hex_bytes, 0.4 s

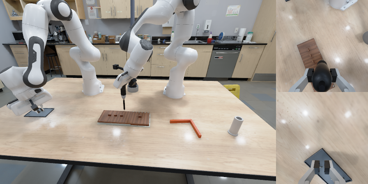R -625 472 671, 21 97 10, -71 22 -67, 9. L -92 317 703, -46 85 26, 50 0 87, 33. Camera 532, -1 46 89, 100 1 0

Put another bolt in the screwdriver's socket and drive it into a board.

3BB8F58075F179E9E3E0E800801800800800800FB7
